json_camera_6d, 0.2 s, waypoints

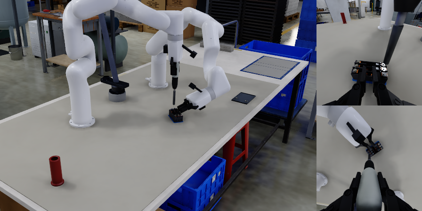R 84 -181 1684, 1 91 41, -32 39 -86, 36. L 128 12 1751, -86 45 -23, -42 -38 82, 13. Camera 788, 2 -91 -41
{"right": {"position": [0.084, -0.181, 1.684], "rotation": [0.946, 0.121, -0.301, -0.324, 0.392, -0.861], "gripper": 0.036}, "left": {"position": [0.128, 0.012, 1.751], "rotation": [-0.278, -0.809, -0.518, -0.420, -0.382, 0.823], "gripper": 0.013}}

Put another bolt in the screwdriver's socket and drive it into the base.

{"right": {"position": [0.084, -0.177, 1.686], "rotation": [0.946, 0.121, -0.301, -0.324, 0.392, -0.861], "gripper": 0.000}, "left": {"position": [0.128, 0.013, 1.751], "rotation": [-0.280, -0.808, -0.518, -0.420, -0.382, 0.823], "gripper": 0.013}}
